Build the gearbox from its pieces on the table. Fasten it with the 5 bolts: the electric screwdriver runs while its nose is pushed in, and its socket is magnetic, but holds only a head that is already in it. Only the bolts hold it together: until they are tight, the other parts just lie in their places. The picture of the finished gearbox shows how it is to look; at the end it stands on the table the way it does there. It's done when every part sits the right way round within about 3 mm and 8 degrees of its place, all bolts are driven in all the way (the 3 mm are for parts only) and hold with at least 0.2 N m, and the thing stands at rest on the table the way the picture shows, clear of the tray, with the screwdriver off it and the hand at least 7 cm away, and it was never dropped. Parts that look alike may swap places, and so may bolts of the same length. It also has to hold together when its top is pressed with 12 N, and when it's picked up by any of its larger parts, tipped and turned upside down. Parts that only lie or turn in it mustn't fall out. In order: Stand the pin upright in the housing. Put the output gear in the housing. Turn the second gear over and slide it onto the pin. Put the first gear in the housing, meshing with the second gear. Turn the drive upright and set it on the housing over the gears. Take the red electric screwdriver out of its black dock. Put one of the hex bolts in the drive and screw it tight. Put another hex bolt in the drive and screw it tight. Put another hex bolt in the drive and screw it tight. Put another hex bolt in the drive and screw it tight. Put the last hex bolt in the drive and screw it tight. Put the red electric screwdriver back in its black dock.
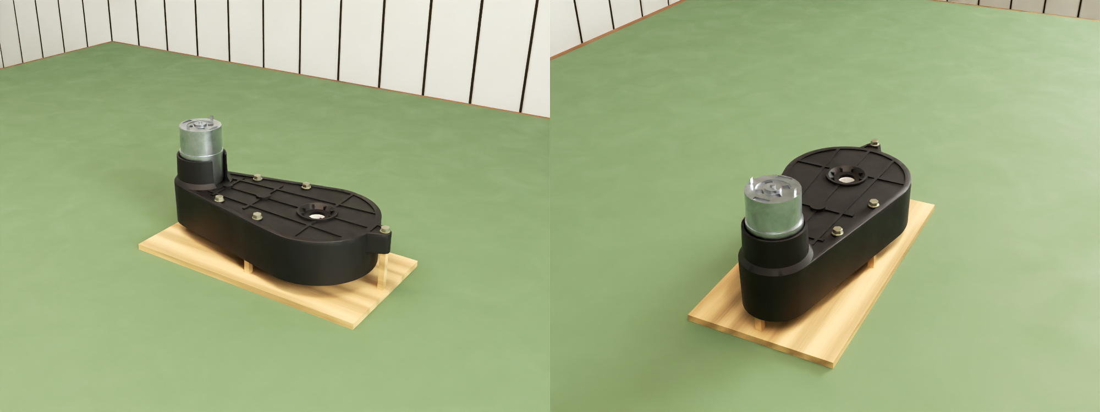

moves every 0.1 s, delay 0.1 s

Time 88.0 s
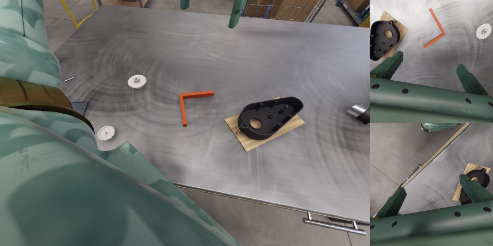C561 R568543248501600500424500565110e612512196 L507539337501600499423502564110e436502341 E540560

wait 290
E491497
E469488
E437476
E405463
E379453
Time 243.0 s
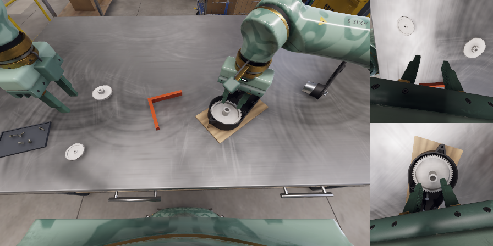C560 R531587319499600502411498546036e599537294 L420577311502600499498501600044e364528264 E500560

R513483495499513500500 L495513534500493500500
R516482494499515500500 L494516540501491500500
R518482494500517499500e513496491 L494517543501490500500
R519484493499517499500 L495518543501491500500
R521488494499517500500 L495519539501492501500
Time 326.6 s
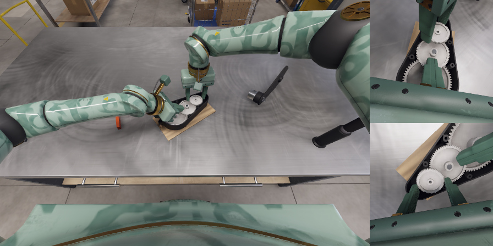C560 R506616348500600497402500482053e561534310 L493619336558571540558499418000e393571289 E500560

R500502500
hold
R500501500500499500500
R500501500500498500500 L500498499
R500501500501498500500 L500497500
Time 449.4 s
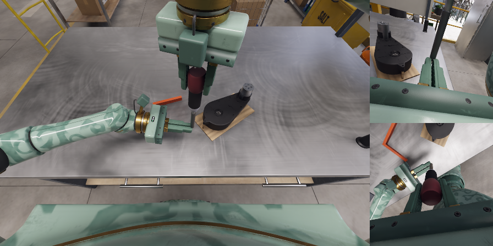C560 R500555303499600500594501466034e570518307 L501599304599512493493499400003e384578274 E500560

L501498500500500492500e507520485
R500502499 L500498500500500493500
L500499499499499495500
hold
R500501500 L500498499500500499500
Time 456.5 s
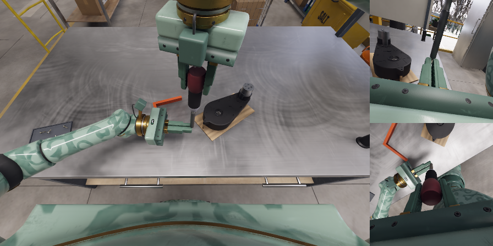C560 R500555303499600500594501466034e570518307 L501599303600500493493499400003e387587267 E500560

hold
hold
R500495499 L496500499e499503495
R500490499 L491500500
R503488501 L486499501501500501500e494500490
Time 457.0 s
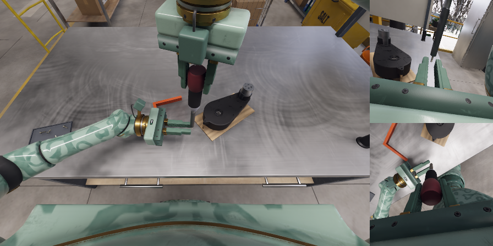C560 R500553303499600500594501465034e570518307 L500599303600501493493499400013e387587266 E500560

R506488503 L481497501502500501500e492499487
R513491507 L476494502503500502500e488496486
R520495511 L473490502505500505500e485492487
R528502516 L471485502508501507500
R534510519500500499500 L470481502511502509500
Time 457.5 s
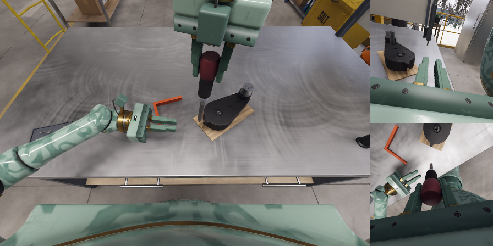C560 R507550307499600500594501466034e576515305 L488596305600507493493505400013e381586260 E500560

R538514521 L468481503512502510500
R540515522 L466483504513502511500
R540515522 L464486503514503512500
R539516521 L462490503514504512500
R534517519 L460496503513505512500
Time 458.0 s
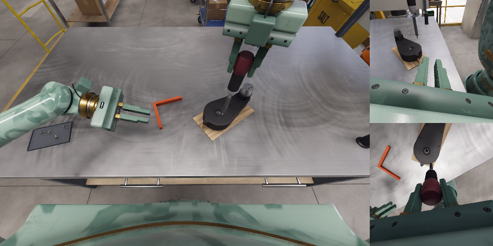C560 R528558319499600500594500466034e594519298 L468587307595529494486527405013e368568257 E500560

R528517517 L458500504513506512500
R521515512 L457503505513506511500
R515513508 L457504505513506512500
R508510504 L458504505512507512500
R503507501 L457503505512508512500
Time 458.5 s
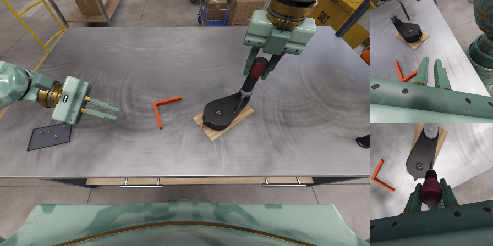C560 R541567327500600500594500466034e604524293 L445588309585552495468544416013e361554251 E500560

R500504499 L457504505511508512500
L457504504511508513500
L456503504511509513500
L455502505510509513500
R500498500 L456502505510510512500
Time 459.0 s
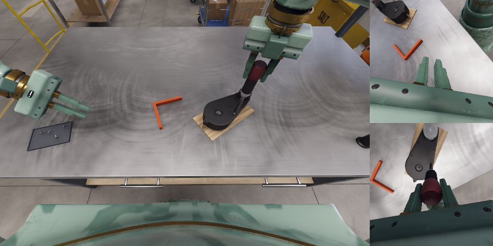C560 R541569326500600500594500466034e604526293 L421590312570571496445550433013e358546246 E500560

L457502505509511512500
L457502505508511513500
L456502505508511513500
L456503505508511513500
L457504504508511513496
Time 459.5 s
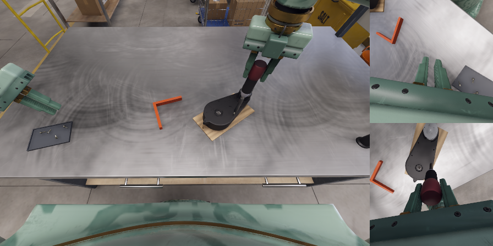C560 R541569327500600500594500466034e604526293 L397591315551586497423544454013e357542245 E500560

L459508503507512513500
L462514502506513513500
L465520503505513513500
L468525504505513514500
L471530503504513514500
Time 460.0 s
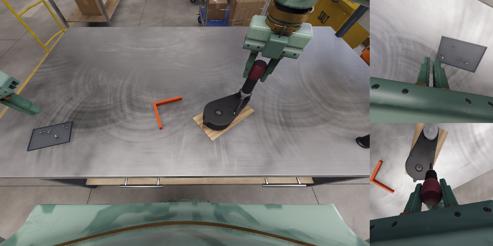C560 R541569327500600500594500466034e604526293 L376598317528596499406527479008e357542245 E500560

L473533502503512513500
L475534502503511512500
L479533502502510511500
L485530501502508508500
L490526501501506506500
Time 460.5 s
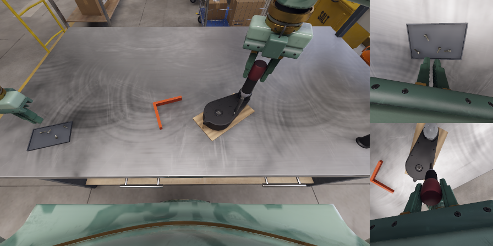C560 R541569327500600500594500466034e604526293 L362615319506600501400506500008e358547246 E500560

L493520500501504504500
L497514499
L499507499
hold
hold
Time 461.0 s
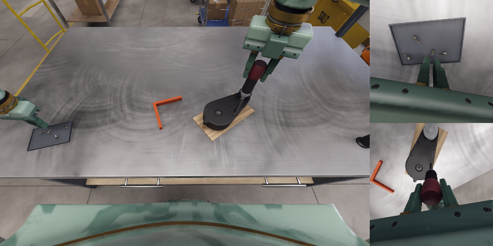C560 R541569327500600500594500466034e604526293 L360623319502600502400502505008e359551247 E500560

hold
hold
hold
hold
hold
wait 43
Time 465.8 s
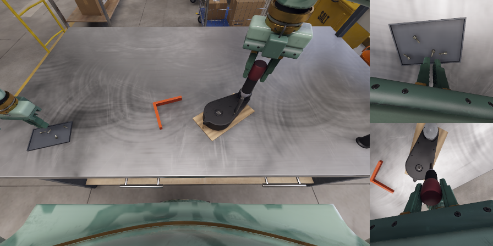C560 R541569327500600500594500466034e604526293 L360623319502600502400502505008e359551247 E500560

hold
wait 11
L499501499500501500505
L499504498500502500500
L500507497500502500500
L499509497500503501500
